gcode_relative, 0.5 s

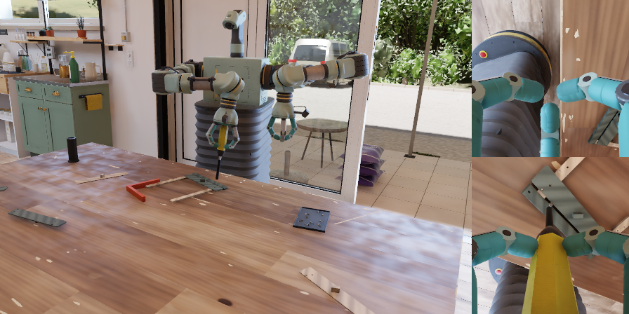R 467 83 151, 16 -9 -98, -26 -96 5, 25, tips 0 -20 132, 18 10 132, -17 10 132. L 368 291 176, 0 0 -100, 97 22 0, 14, tips 0 15 133, 13 -8 133, -13 -8 133. Base. Camera 1779 523 536, -92 -27 -29, -29 96 3

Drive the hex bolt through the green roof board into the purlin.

T1 G91 G1 X2.8 Y-1.5 Z-12.2 A-0.5 B-1.3 C0.0 S10.1
T2 G91 G1 X0.0 Y0.0 Z0.0 A0.0 B0.0 C0.0 S14.3
